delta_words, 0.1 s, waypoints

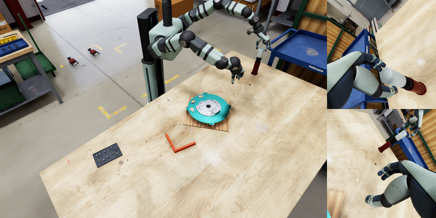R 391 806 995, 2 100 -1, 69 -1 72, 49, tips 13 8 104, 20 71 105, 5 70 105, -8 34 55. L 636 772 1281, 0 100 -5, -83 3 56, 47, tips 13 -9 105, 20 -68 105, 6 -69 105, -9 -34 55. Base. Camera 983, -5 72 69, 100 7 0

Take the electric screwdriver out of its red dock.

R right 0 tipaway 0 open 1t500500500i500500500m500500500r500500500 L down 20 tipaway 0 close 16t500487498i499507499m500507498r500500498 B500500500
